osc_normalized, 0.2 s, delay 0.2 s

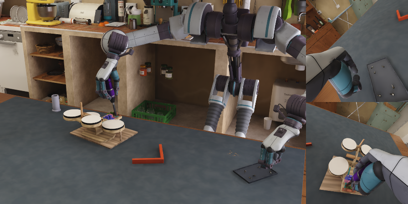R 652 -415 951, -15 14 -98, 89 -41 -20, 25, tips 23 36 153, 33 81 154, 10 82 153. L 781 362 830, 0 0 -100, -91 42 0, 0, tips 24 -44 134, 27 -72 136, 9 -54 93. Base. Camera 2017 472 1547, -84 -41 -37, -44 90 0

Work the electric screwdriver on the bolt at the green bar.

[-0.005, 0.006, 0.001, 0.008, -0.049, 0.199, 0.83, 0.000, 0.000, 0.000, 0.000, 0.000, 0.000, 0.000, 0.000, 0.000, 0.000, 0.000, 0.000, 0.000, 0.000, 0.000, 1.00, 0.000, 0.000, 0.000, 0.000, 0.000, 0.000, 0.000, 0.000, 0.000, 0.000, 0.000, 0.000]
